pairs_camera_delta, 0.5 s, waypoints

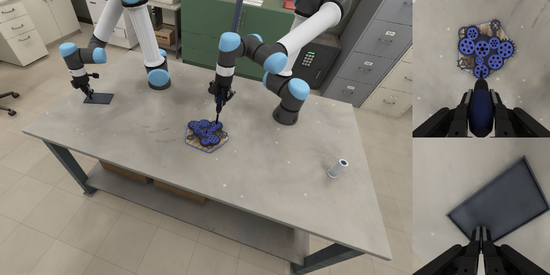R -690 -244 1174, -8 66 75, 81 48 -34, 2. L 67 -179 956, -8 66 75, -78 -51 37, 30. Camera 796, 7 -66 -75

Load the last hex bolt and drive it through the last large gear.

R: position x=+0 y=+0 z=+0 rotation rx=+0.3 ry=+0.4 rz=+0.3 grip=-2 | L: position x=-1 y=+1 z=+3 rotation rx=-0.2 ry=+0.0 rz=+0.0 grip=-10
